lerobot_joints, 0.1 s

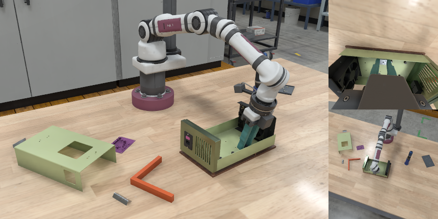R joints -6 69 46 -30 98 -30, 489 48 49, -28 -2 -96, 9 -100 0, 20. Camera 1120 -579 583, -78 44 -44, 49 87 0
{"j1.pos": -5.6, "j2.pos": 68.6, "j3.pos": 45.8, "j4.pos": -29.7, "j5.pos": 97.8, "j6.pos": -29.8, "grip.pos": 25}

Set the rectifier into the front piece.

{"j1.pos": -5.6, "j2.pos": 69.1, "j3.pos": 45.7, "j4.pos": -29.5, "j5.pos": 97.2, "j6.pos": -29.6, "grip.pos": 15}
